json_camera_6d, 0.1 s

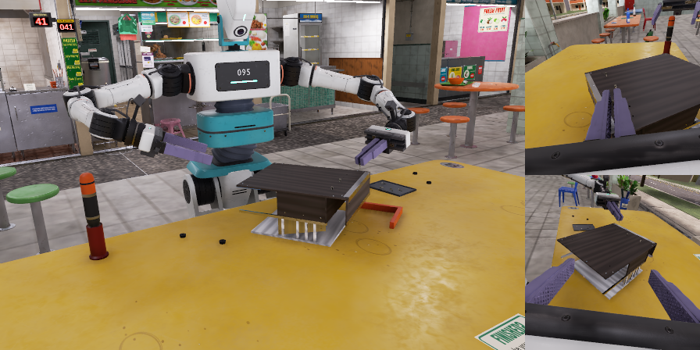R -154 -58 1118, 92 25 29, 22 27 -94, 128. L 284 -44 1208, -68 49 -55, -71 -23 67, 6. Base. Camera 500, -4 -96 -29
{"right": {"position": [-0.154, -0.058, 1.118], "rotation": [0.317, -0.929, -0.194, 0.221, 0.271, -0.937], "gripper": 0.128}, "left": {"position": [0.284, -0.044, 1.208], "rotation": [-0.201, -0.841, -0.502, -0.707, -0.230, 0.669], "gripper": 0.006}, "base": [0.000, 0.000, 0.000]}

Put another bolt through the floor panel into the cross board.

{"right": {"position": [-0.154, -0.058, 1.118], "rotation": [0.316, -0.929, -0.194, 0.221, 0.271, -0.937], "gripper": 0.128}, "left": {"position": [0.280, -0.040, 1.203], "rotation": [-0.178, -0.853, -0.490, -0.711, -0.233, 0.664], "gripper": 0.000}, "base": [0.000, 0.000, 0.000]}
